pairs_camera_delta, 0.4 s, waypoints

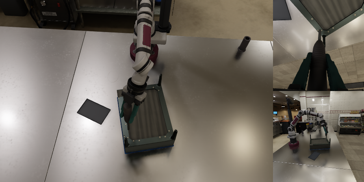R -38 103 943, -24 78 58, 82 48 -30, 32. Camera 1108, 0 -54 -84

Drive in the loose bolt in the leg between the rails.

position x=+20 y=+36 z=-14 rotation rx=-0.2 ry=-1.5 rz=-3.4 grip=-32
